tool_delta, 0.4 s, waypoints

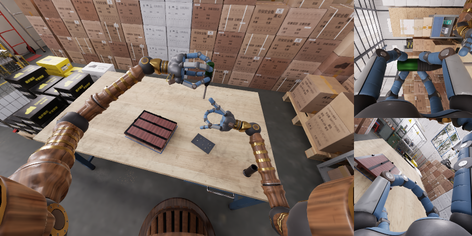R 166 590 512, -94 -5 34, 34 -4 94, 0, tips 0 -7 162, 134 0 167, 0 7 162, -137 0 165. L 138 309 528, 98 0 -18, -13 70 -70, 44, tips 0 34 177, 32 1 178, -2 -30 177, -31 0 178. Base. Head 0 50. Camera 835, 0 77 64, 100 0 0

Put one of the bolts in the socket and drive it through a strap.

R514505503499515505500t500500499i506500496m500499499r498500499 L501500501501500500485t497476488i468481481m519533479r533518479 B500500500 E499501
